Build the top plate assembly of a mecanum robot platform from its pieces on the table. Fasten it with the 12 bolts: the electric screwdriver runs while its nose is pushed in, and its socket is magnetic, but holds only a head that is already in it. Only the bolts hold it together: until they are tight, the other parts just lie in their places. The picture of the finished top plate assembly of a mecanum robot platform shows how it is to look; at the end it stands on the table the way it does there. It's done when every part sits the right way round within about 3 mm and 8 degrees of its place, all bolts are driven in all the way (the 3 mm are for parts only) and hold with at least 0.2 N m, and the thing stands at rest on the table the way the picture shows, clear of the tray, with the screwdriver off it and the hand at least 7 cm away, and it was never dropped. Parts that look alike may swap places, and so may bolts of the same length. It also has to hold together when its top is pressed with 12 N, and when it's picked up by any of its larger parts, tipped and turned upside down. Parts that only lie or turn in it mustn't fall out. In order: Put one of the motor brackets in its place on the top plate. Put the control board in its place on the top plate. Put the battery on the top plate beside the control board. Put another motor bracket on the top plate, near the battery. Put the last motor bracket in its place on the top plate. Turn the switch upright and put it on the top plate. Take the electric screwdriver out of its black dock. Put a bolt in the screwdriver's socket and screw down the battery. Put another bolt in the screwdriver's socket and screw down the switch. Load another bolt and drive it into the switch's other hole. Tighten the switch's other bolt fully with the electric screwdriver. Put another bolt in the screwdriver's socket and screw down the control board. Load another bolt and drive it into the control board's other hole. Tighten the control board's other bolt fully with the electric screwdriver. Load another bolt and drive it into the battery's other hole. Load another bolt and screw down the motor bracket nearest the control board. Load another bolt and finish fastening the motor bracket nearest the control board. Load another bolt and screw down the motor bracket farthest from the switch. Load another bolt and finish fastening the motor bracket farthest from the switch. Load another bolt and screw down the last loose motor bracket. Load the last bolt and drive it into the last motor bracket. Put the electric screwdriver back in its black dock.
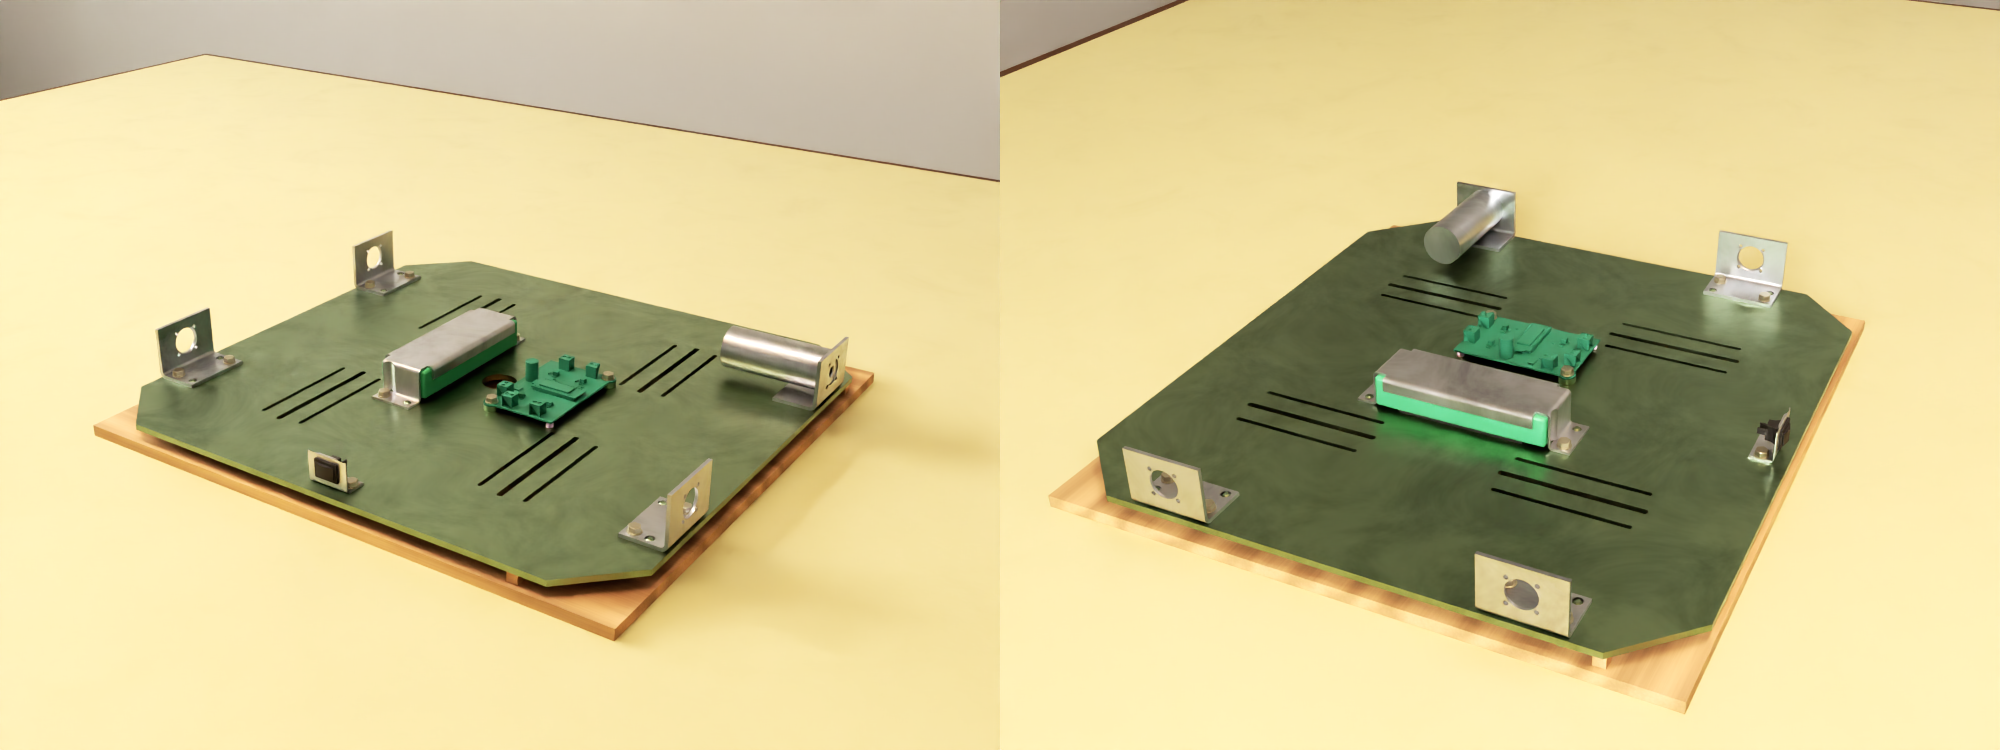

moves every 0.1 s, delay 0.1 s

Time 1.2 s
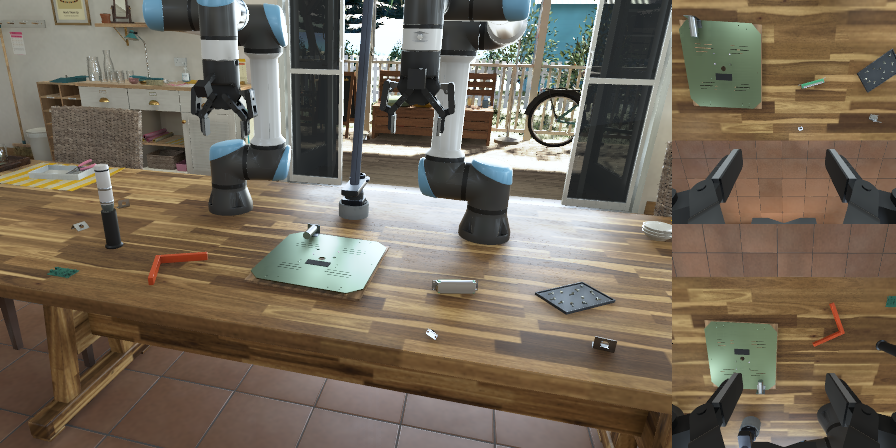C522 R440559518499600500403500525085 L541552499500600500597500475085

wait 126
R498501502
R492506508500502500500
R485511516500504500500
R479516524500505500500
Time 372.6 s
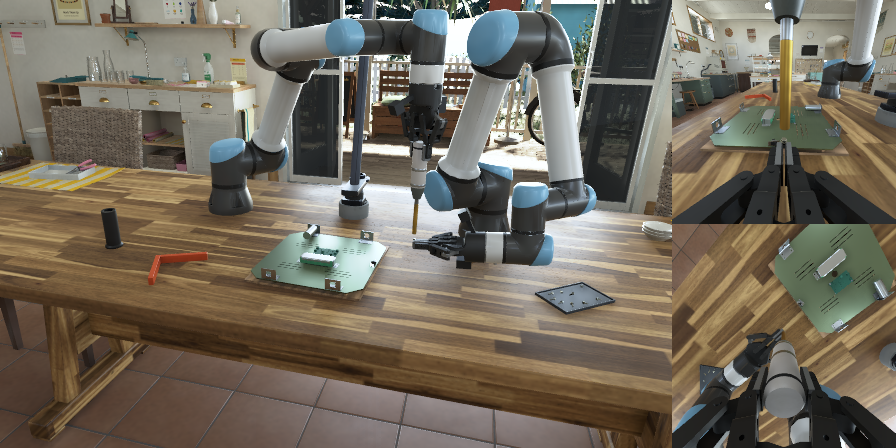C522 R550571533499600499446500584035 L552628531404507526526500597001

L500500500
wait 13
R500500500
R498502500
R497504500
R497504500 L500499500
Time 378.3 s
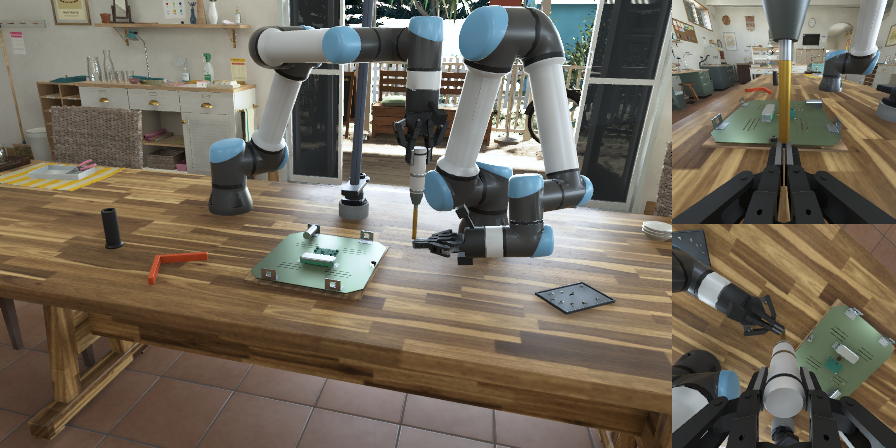C522 R549574533501600498406500465035 L553627531404515525525500597001

R499500500500491501500 L501499501499500495500
R499499500500495501500 L501499500499500497500
hold
hold
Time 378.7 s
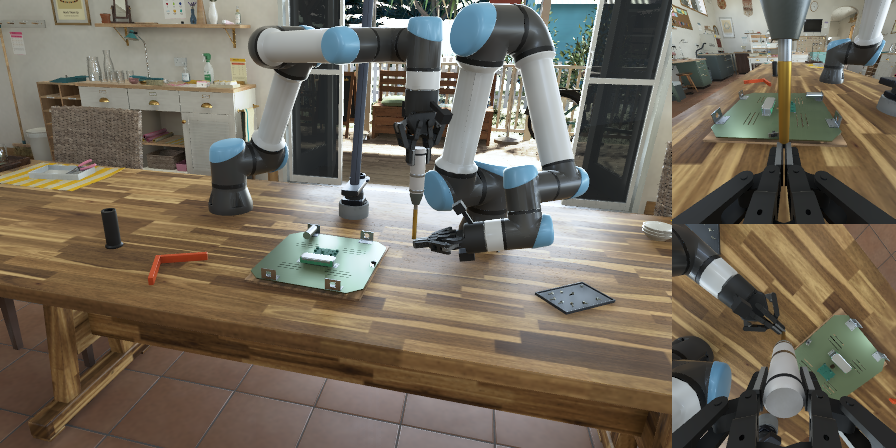C522 R549574533501600498412500453035 L553627531406523525525500597001

hold
hold
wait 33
L501500500500500499514
L501500500500500499512
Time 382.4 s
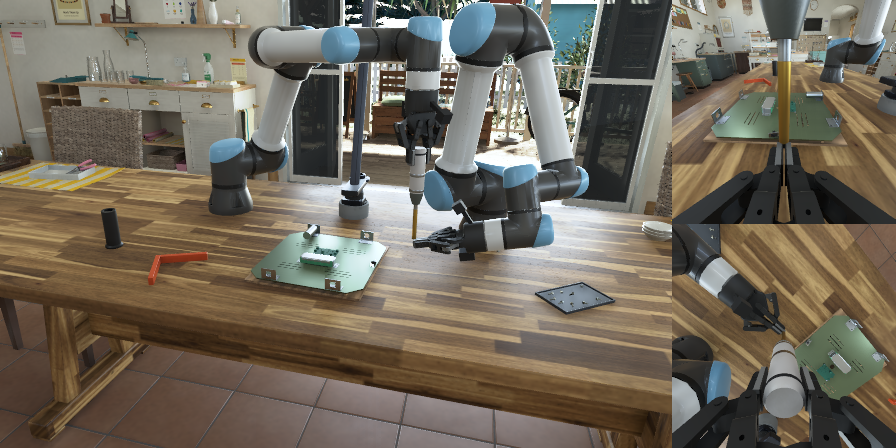C522 R549574533501600498412500453035 L553627531406523525525500597003

R500499500 L500500500
hold
hold
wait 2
R500496500 L502499499
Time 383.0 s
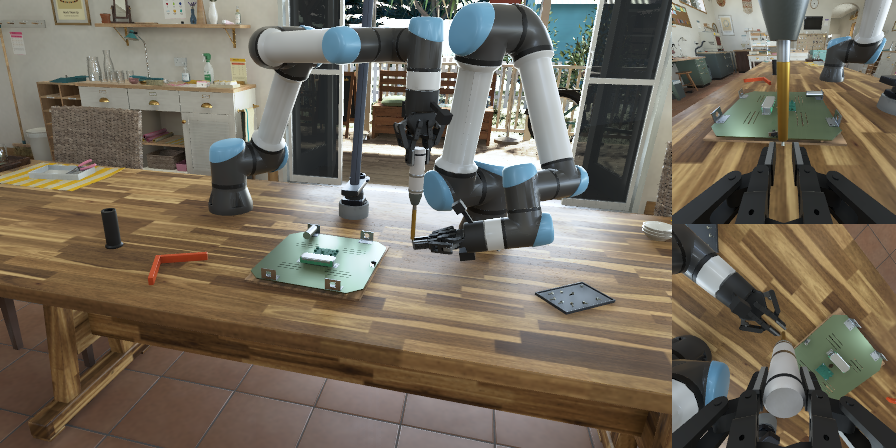C522 R549574533500600498412499453035 L553627531406524525525500597018

R500492500 L505498498500500500482
R492493499 L511498497498501500500
R481499498 L516498496494503500500
R470507496 L518499494489505499500
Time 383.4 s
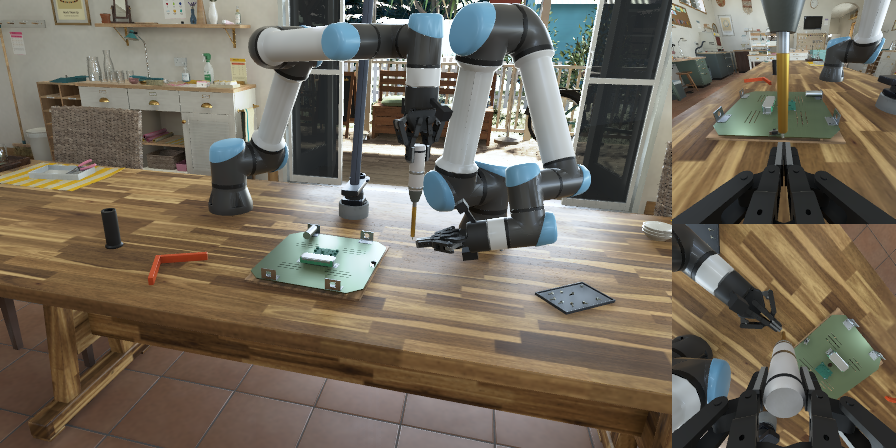C522 R547572532500600498412499453035 L555626530406524525526501597000

R463513494 L518500494485506498500
R462514493 L517501495484507498500
R467512495 L517502495484508498500
R475509496 L518502495483509498500
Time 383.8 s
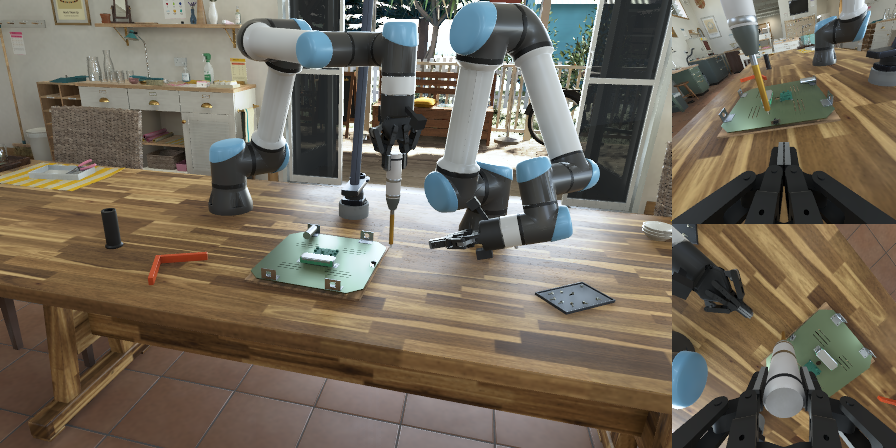C522 R533578530501600498412500452035 L563626528409531527533520592000

R483507498 L517502495483508498500
R490506499 L517502494483508498500
R496506500 L517502494484509498500
R499503500 L517501495484510497500
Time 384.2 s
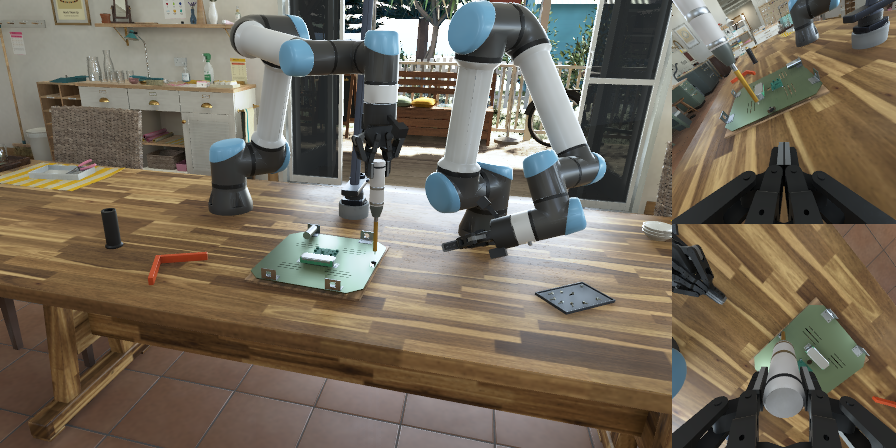C522 R525582529500600498412499453035 L571627526413541528545541580000

R500501500 L518501494484510497500
R500500500 L517501494484509497500
L517502494484509497500
L517502494485510497500
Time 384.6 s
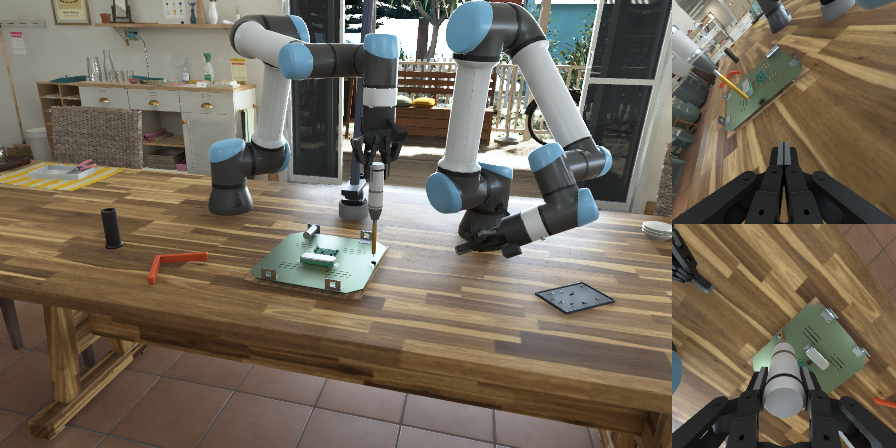C522 R524583529500600498412499453035 L579628523419551529557556561000

L518502494485511497500
L518502495485511496500
L517502495485511496500
L517502494486511496500
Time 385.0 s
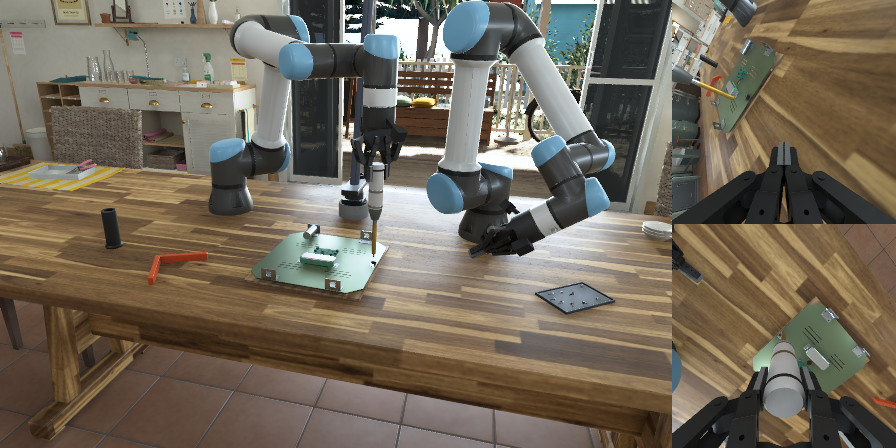C522 R524583529500600498412499453035 L586629521426561528567564537000

L518502494487511496500
L518502493486512496500
L517502493486512495500
L518502493487513495500
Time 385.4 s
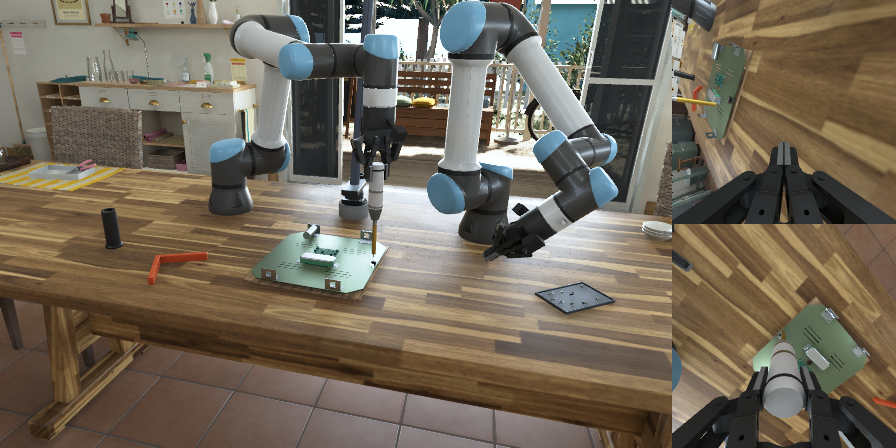C522 R524583529500600498412499453035 L594630518434571526575565511000

L519502493487513495500
L519502493487513494500
L518501493488513494500
L519501493488513494500
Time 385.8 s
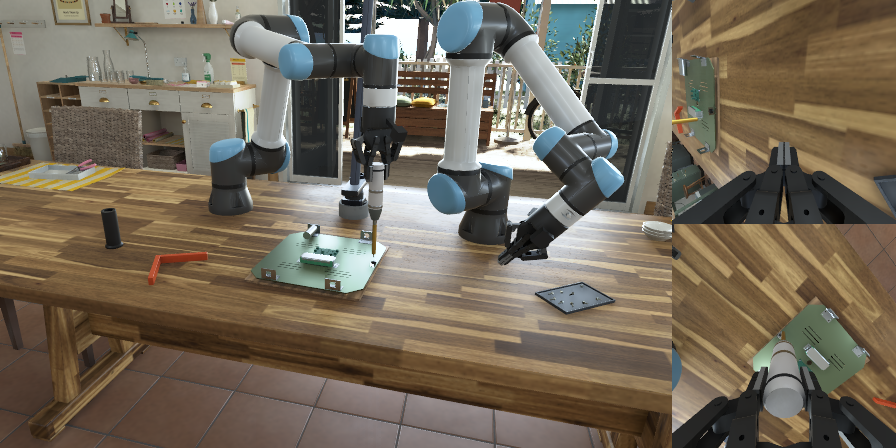C522 R524583529500600498412499453035 L603630515445580522579559483000

L520501493488513494500
L520501493489513494500
L520501493490514493500
L520501494490514492500
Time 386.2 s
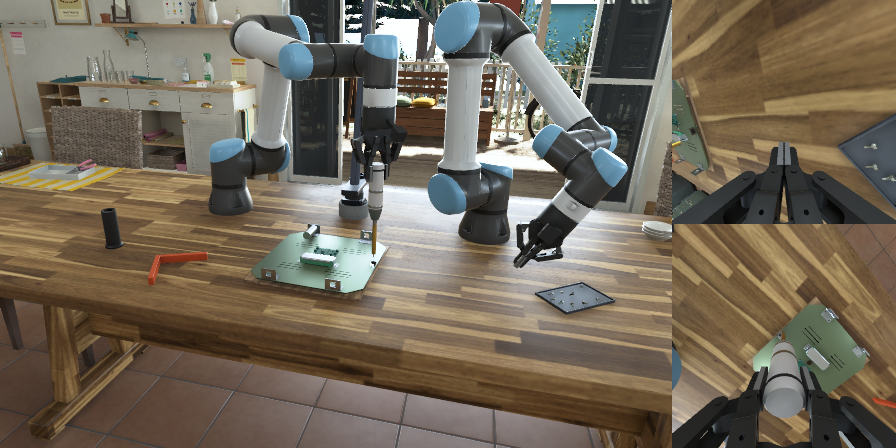C522 R524583529500600498412499453035 L611631512456588518578547458000

L521502494490514492500
L521502493491515492500
L520502492491515492500
L520502492491514491500
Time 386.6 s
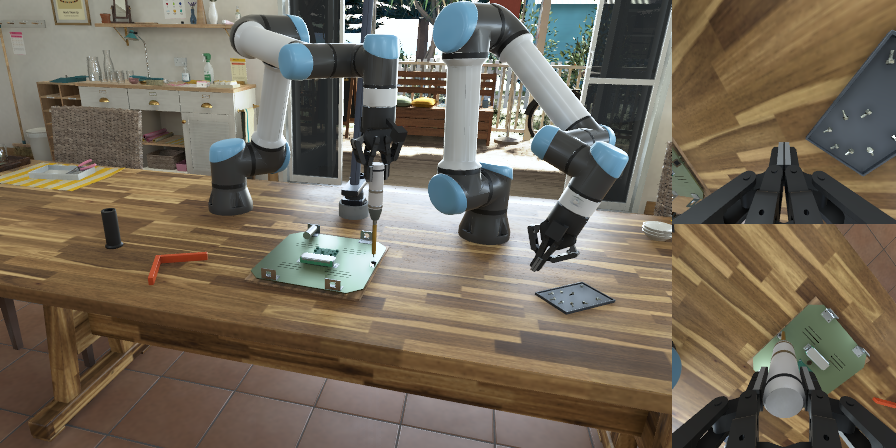C522 R524583529500600498412499453035 L620631509470594513571531436000

L520502493492514491500
L521501493493515491500
L521502494494515490500
L521502493494514490500
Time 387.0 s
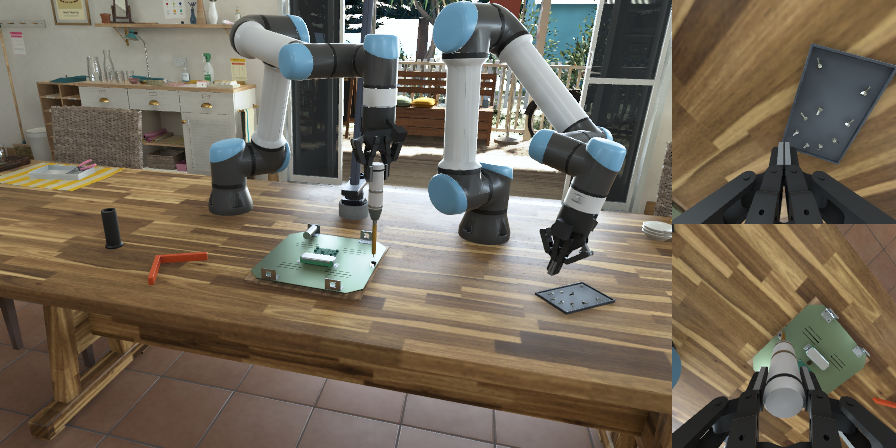C522 R524583529500600498412499453035 L629632506484598507557515419000

L519502493495513491500
L516502494496510492500
L511503496497507494500
L506505498498504497500
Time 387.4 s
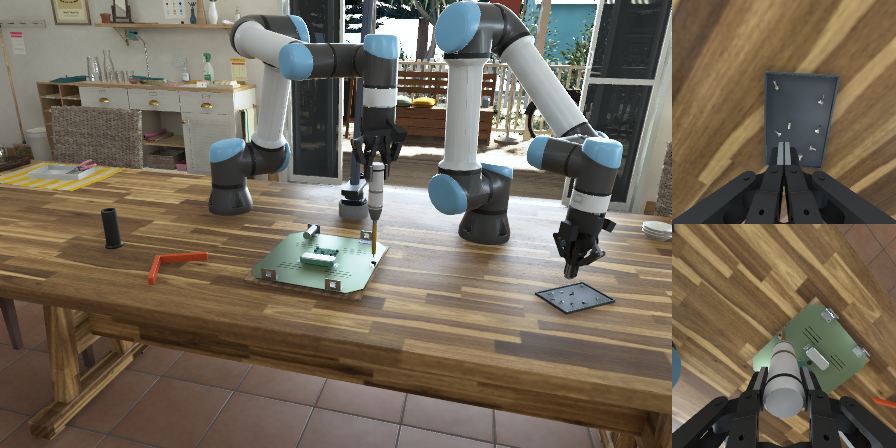C522 R524583529500600498412499453035 L637633503497600501542502409000

L502507500
L500506500500500499500
L500504500
L500502500
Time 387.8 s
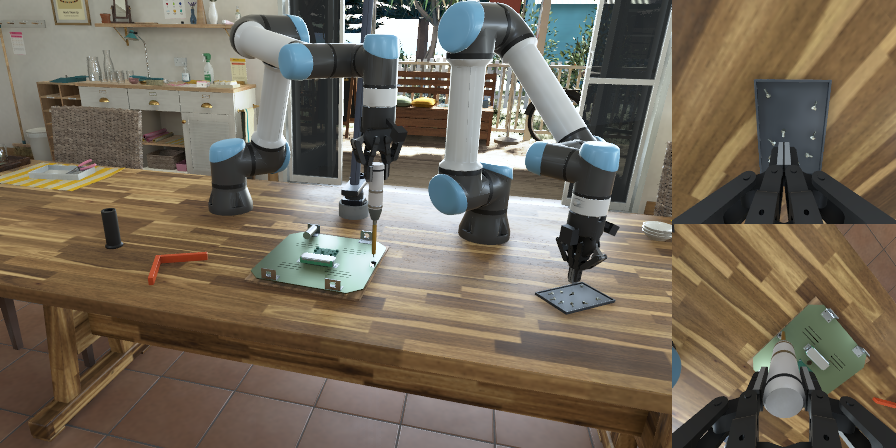C522 R524583529500600498412499453035 L639635503500600500539500408000

hold
hold
hold
hold
hold
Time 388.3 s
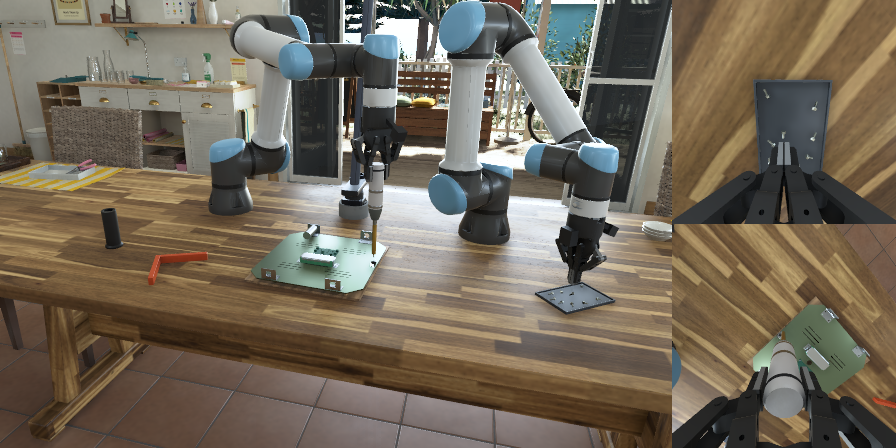C522 R524583529500600498412499453035 L639636503501600500539500408000

hold
hold
hold
hold
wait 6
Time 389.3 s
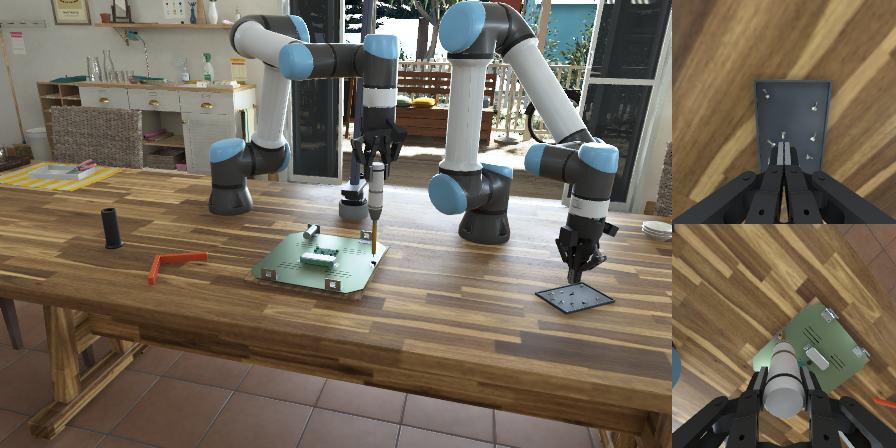C522 R524583529500600498412499453035 L639636503501600500539500408000

hold
hold
hold
hold
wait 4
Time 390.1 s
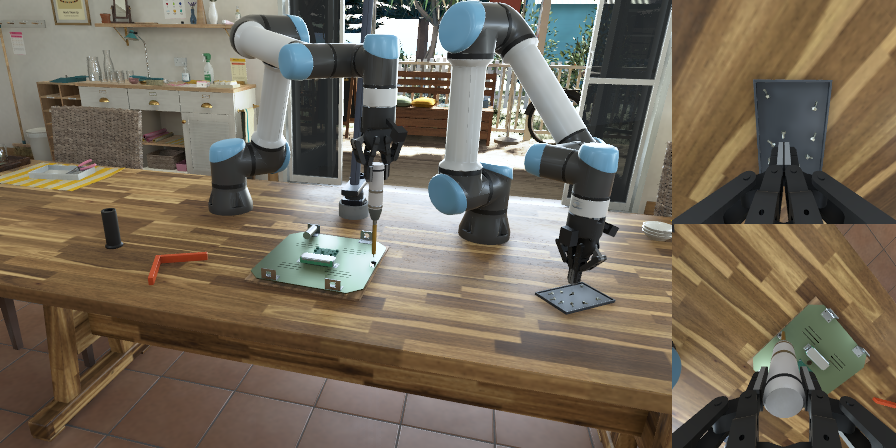C522 R524583529500600498412499453035 L639636503501600500539500408000

hold
hold
hold
hold
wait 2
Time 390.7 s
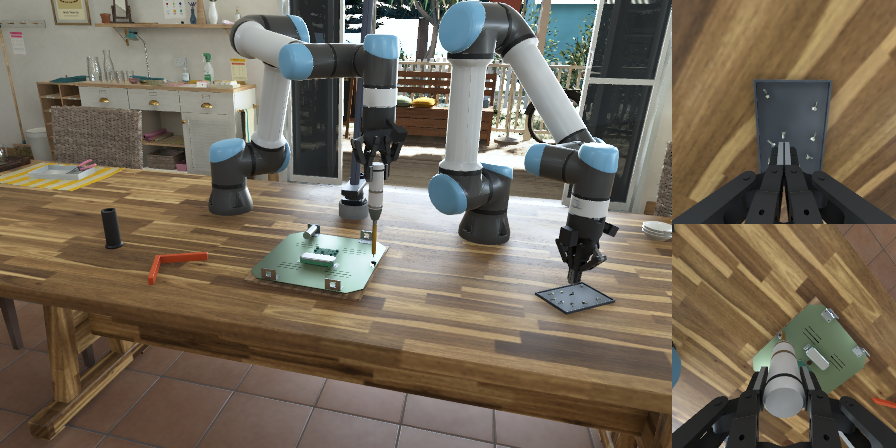C522 R524583529500600498412499453035 L639636503501600500539500408000

hold
hold
hold
hold
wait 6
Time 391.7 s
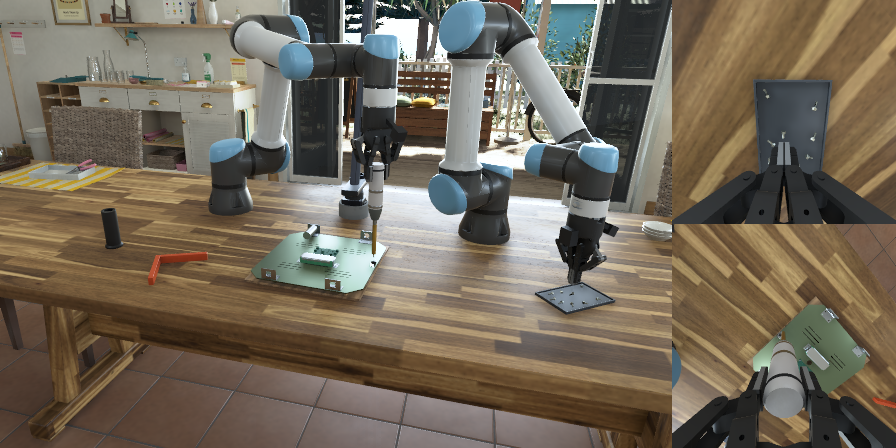C522 R524583529500600498412499453035 L639636503501600500539500408000

hold
hold
hold
hold
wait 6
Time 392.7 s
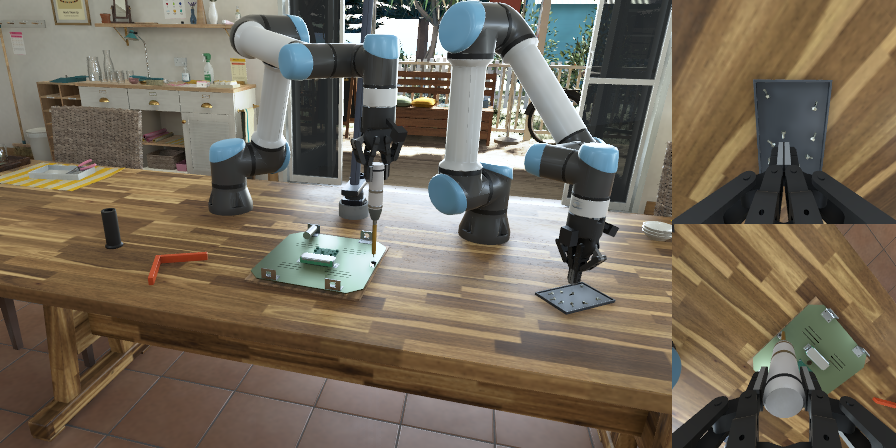C522 R524583529500600498412499453035 L639636503501600500539500408000

hold
hold
hold
hold
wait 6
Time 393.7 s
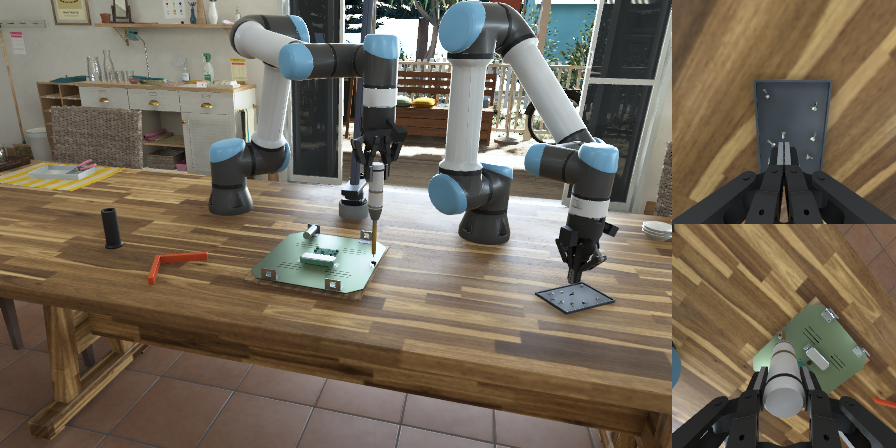C522 R524583529500600498412499453035 L639636503501600500539500408000

hold
hold
hold
hold
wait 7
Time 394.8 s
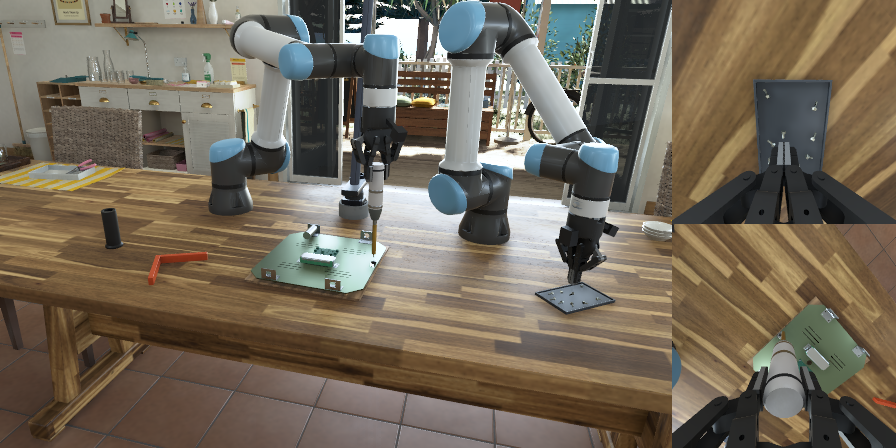C522 R524583529500600498412499453035 L639636503501600500539500408000

hold
hold
hold
hold
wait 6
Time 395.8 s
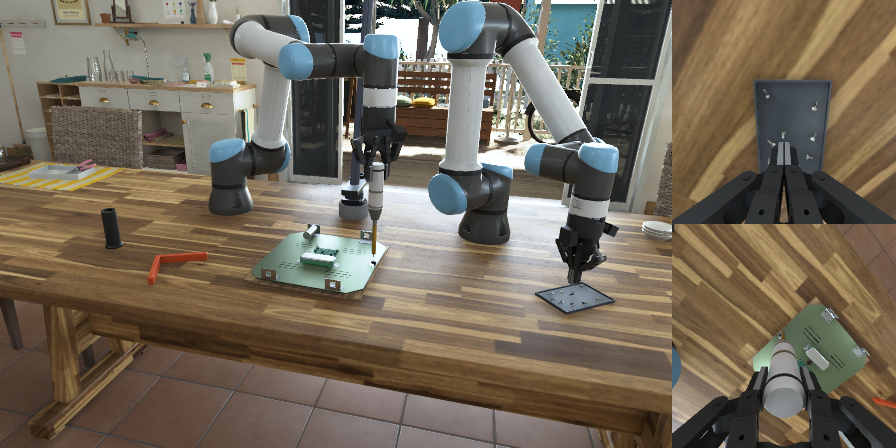C522 R524583529500600498412499453035 L639636503501600500539500408000

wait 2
L500504500
L500509501
L500512501
L500512501
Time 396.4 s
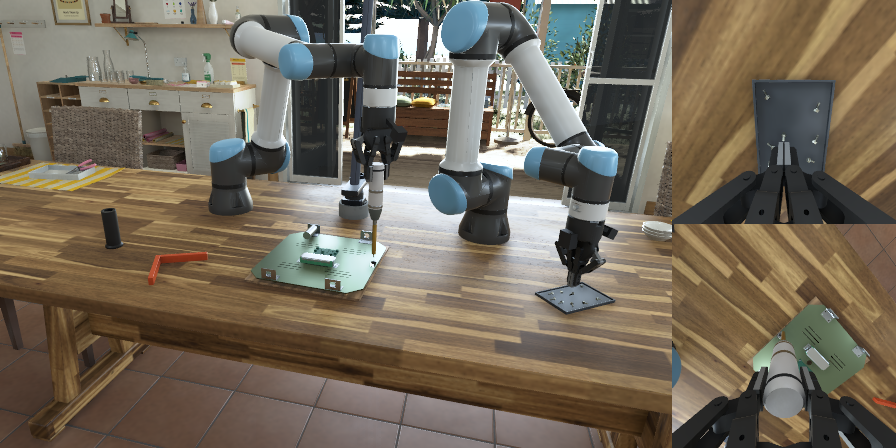C522 R524583529500600498412499453035 L639638503501600500539500408000

L500509501
L500506501
L500504500
L500503500
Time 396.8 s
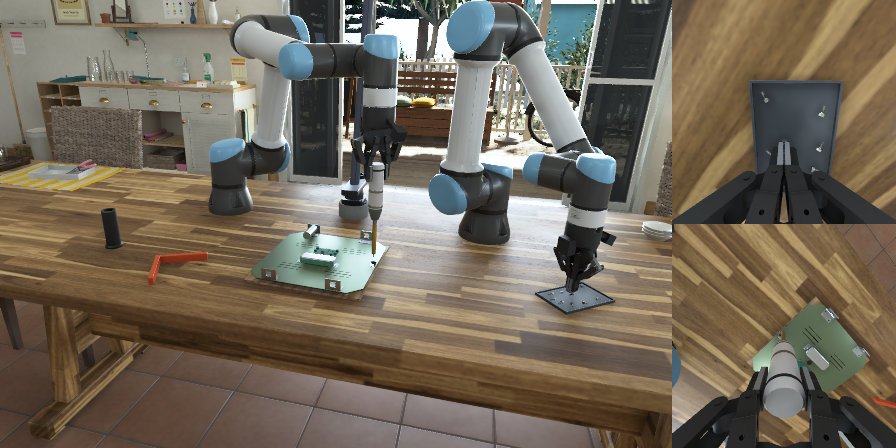C522 R524583529500600498412499453035 L639642503501600500539500408000

L500502500
hold
hold
hold
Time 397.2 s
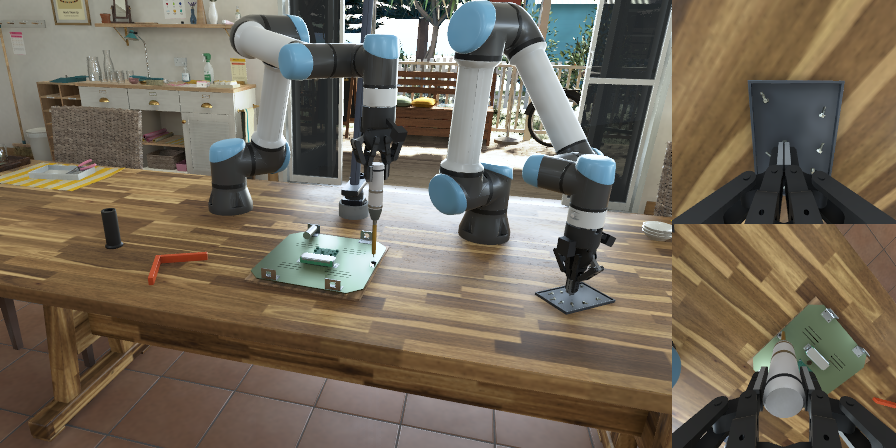C522 R524583529500600498412499453035 L639642503501600500539500408000

hold
hold
L501501501
L504501501
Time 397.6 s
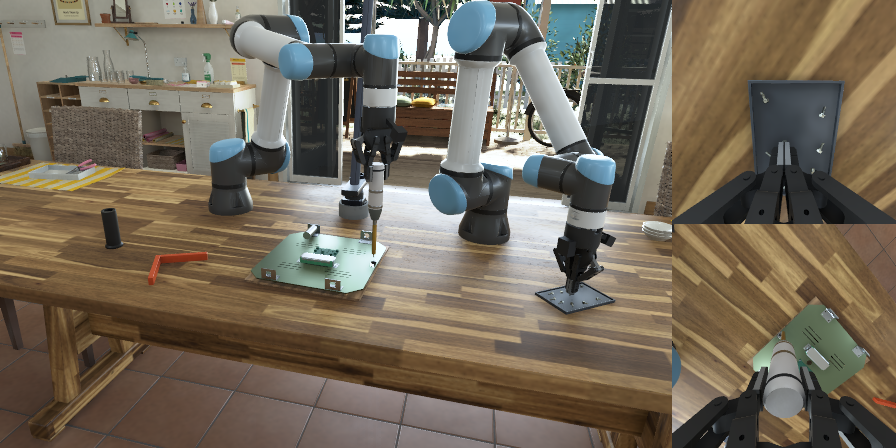C522 R524583529500600498412499453035 L639642503501600500539499408000

L505501502
L505501502
L505501502
L506501502
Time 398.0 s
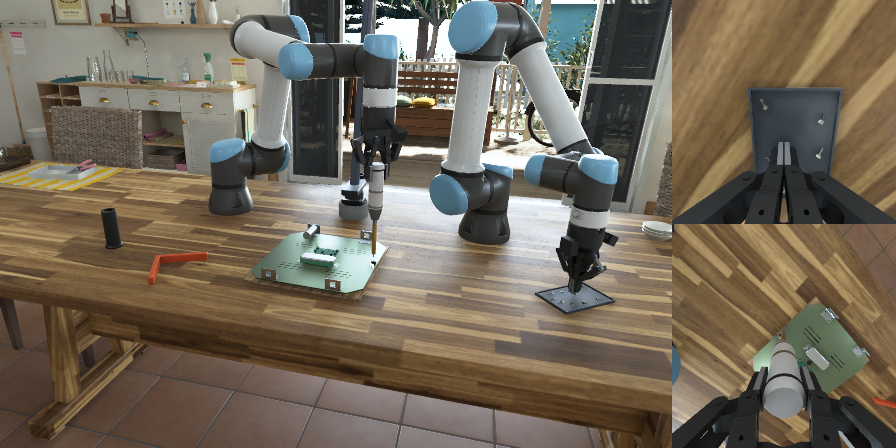C522 R524583529500600498412499453035 L641642504501600500539499408000

L500500500
L497500499
hold
L500500500
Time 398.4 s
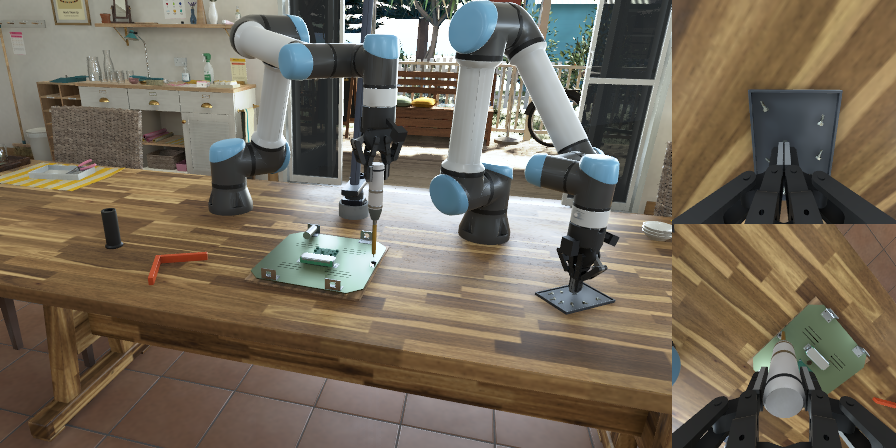C522 R524583529500600498412499453035 L641642504501600500539500408000

hold
hold
L501500500
L503501501
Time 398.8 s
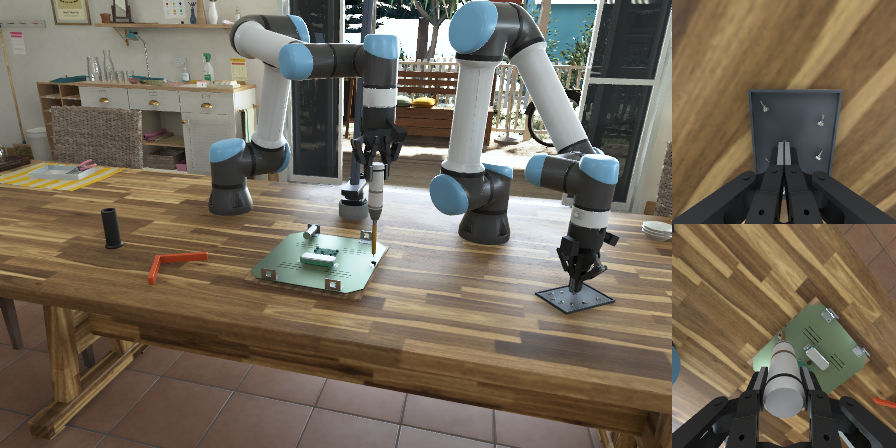C522 R524583529500600498412499453035 L641642504501600500539500408000

L504501502
hold
hold
L500500500500501500500
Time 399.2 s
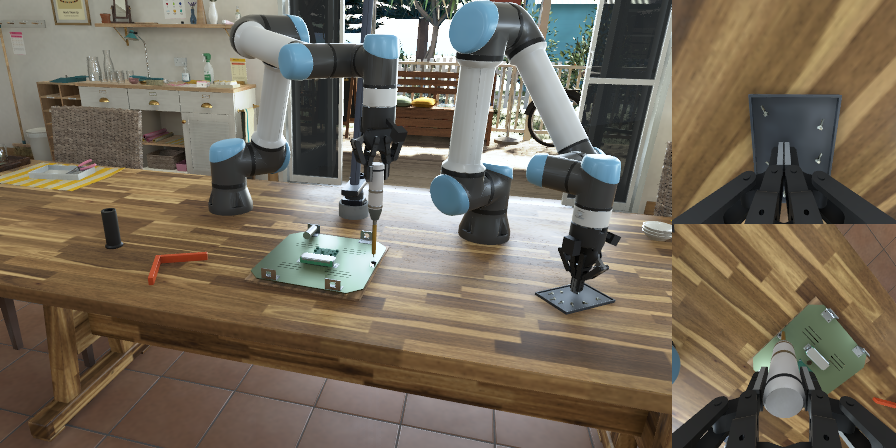C522 R524583529500600498412499453035 L642642505501600500539500408000

L499497499500501500514
L499492499500500500510
L497489498
L494491498
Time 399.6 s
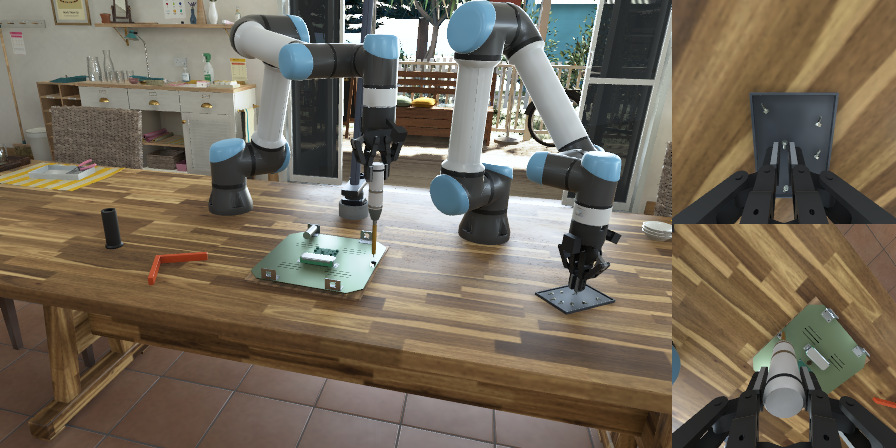C522 R524583529500600498412499453035 L642640504501600500539499408010

L493494497500501500500
L495497498
L496498498
L497499499
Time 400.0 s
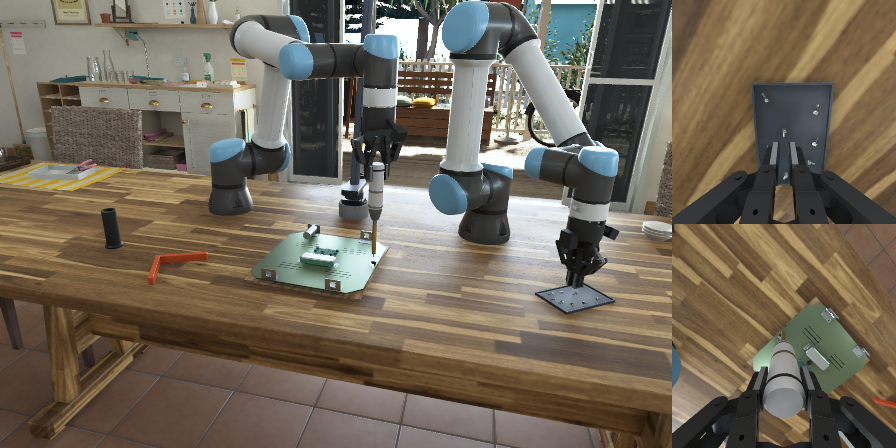C522 R524583529500600498412499453035 L640638503501600500538500407010

L498499499
hold
hold
hold
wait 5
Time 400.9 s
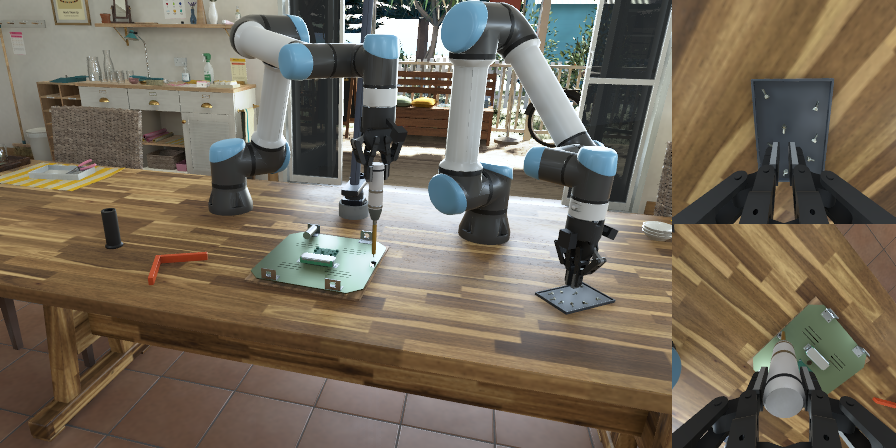C522 R524583529500600498412499453035 L639637503501600500538499407010

hold
hold
hold
hold
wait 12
